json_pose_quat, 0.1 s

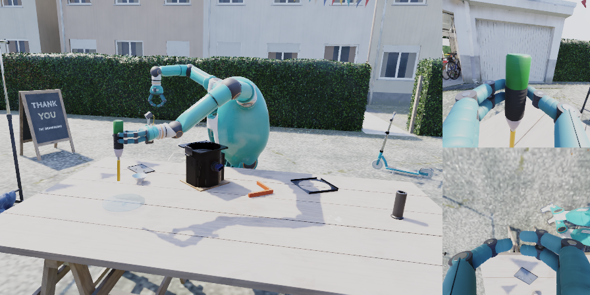R 396 -392 295, -1 0 -100, -89 45 1, 10, tips 0 -14 129, 12 13 131, -12 13 130. L 690 584 322, 95 30 0, 30 -95 0, 29, tips 0 23 144, 12 -23 146, -12 -23 146. Base. Camera 733 1742 587, -35 -90 -26, -94 35 3
{"right": {"position": [0.396, -0.392, 0.295], "rotation": [0.003, 0.523, -0.853, -0.003], "gripper": 0.010, "thumb": [0.000, -0.014, 0.129], "index": [0.012, 0.013, 0.131], "middle": [-0.012, 0.013, 0.130]}, "left": {"position": [0.690, 0.584, 0.322], "rotation": [0.107, -0.698, -0.110, -0.699], "gripper": 0.029, "thumb": [0.000, 0.023, 0.144], "index": [0.012, -0.023, 0.146], "middle": [-0.012, -0.023, 0.146]}, "base": [0.000, 0.000, 0.000]}

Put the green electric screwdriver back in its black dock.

{"right": {"middle": [-0.012, 0.013, 0.131]}, "left": {"position": [0.690, 0.583, 0.323], "rotation": [0.107, -0.698, -0.110, -0.700], "gripper": 0.015, "thumb": [0.000, 0.003, 0.137], "index": [0.012, -0.004, 0.140], "middle": [-0.012, -0.008, 0.141]}, "base": [-0.002, 0.002, 0.010]}
